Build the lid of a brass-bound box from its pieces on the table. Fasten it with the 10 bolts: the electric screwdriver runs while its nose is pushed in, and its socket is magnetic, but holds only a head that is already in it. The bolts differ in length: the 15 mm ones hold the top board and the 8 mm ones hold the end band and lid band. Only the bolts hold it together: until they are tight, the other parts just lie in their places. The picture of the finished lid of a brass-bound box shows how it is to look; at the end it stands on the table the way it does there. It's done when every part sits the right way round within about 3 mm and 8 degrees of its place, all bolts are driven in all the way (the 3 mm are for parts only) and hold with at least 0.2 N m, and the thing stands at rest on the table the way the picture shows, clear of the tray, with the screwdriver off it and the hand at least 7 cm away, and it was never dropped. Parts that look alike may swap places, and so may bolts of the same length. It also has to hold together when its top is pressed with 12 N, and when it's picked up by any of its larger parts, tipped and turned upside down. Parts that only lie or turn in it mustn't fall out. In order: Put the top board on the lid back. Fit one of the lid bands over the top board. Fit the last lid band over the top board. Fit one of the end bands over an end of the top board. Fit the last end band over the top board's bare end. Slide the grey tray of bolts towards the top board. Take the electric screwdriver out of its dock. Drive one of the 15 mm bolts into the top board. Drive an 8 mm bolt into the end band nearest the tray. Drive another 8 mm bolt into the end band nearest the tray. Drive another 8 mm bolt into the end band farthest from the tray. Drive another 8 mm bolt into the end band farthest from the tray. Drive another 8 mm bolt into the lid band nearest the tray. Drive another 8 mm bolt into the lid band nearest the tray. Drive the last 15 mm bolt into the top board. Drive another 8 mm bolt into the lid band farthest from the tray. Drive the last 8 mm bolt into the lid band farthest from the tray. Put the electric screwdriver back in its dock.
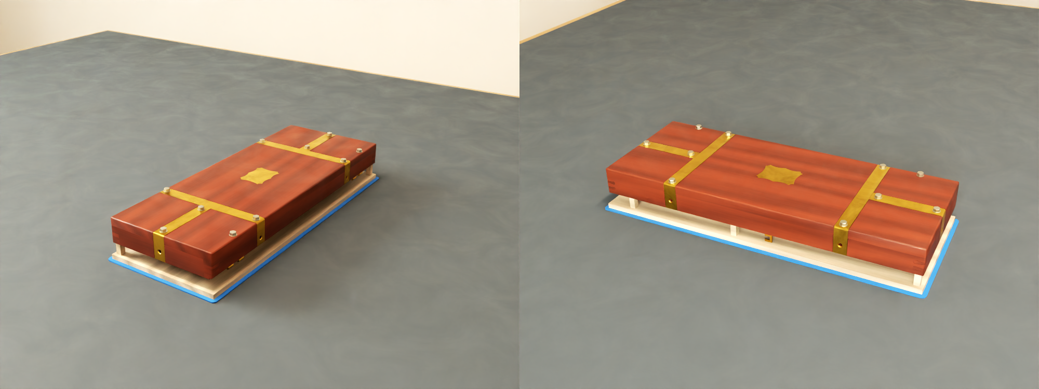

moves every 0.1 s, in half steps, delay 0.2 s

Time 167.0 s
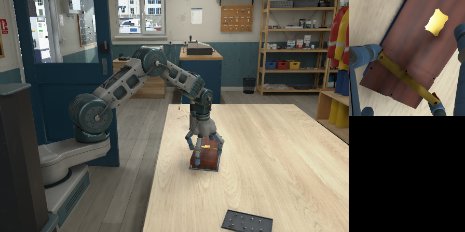C516 R535628563507598520594500467106t500440657i598500656m500564658r403500656e480528513

R510500505501488499500
hold
hold
hold
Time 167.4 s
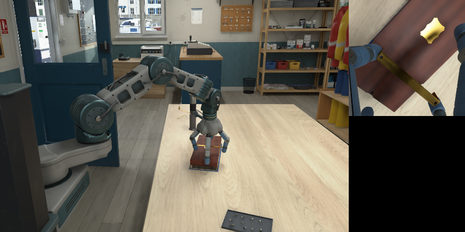C516 R538628565504598521598500480106t500440657i598500656m500564658r403500656e483532513

R500500500
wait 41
R499502499
R497508494500502500500
R497514491
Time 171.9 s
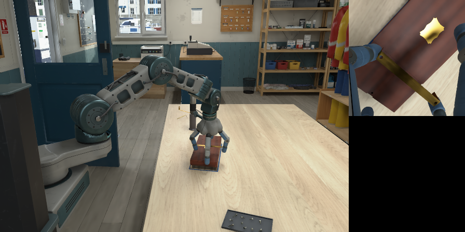C516 R538628565505598521598500480106t500440657i598500656m500564658r403500656e483532513

R499514493
R499512496
R499510496
R499506499
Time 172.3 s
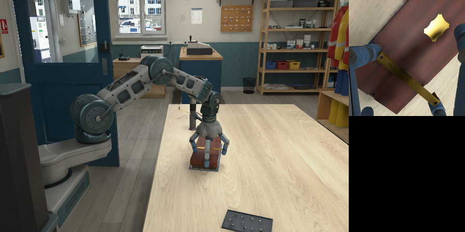C516 R537631563505598521598500479106t500440657i598500656m500564658r403500656e483532513

R499504499
hold
hold
R500504500500500500500
hold
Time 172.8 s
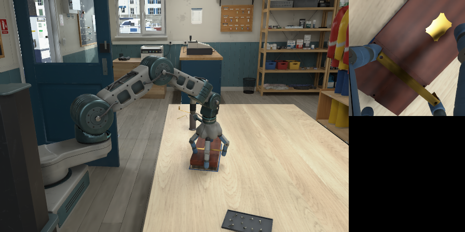C516 R537632563505598521598500479106t500440657i598500656m500564658r403500656e484532513

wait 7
R497502500
R496502501
R491502505
R491502508
